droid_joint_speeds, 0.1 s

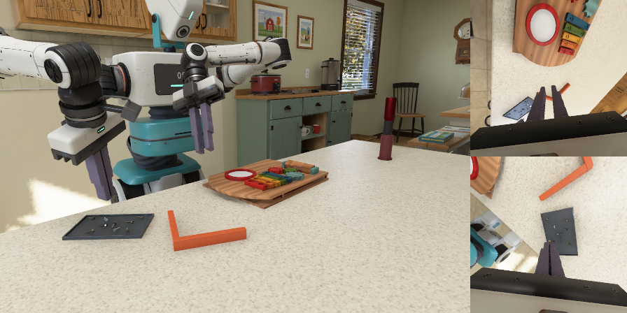R joints 111 57 -118 80 -61 98 -11, 426 -370 71, -33 18 -93, 45 -83 -32, 2. L joints 105 1 -92 102 -109 76 -141, 446 -138 131, 49 -26 -83, 82 46 34, 16. Torso joints 224. Base. Camera 1026 -543 283, -73 63 -25, 66 75 -2

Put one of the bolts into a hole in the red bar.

[-0.32, -0.06, 0.35, -0.26, 0.40, -0.03, -1.31, 0.98, 0.00, -0.01, 0.00, -0.01, 0.00, 0.00, 0.00, 0.88, 0.000, 0.000, 0.000, 0.00]
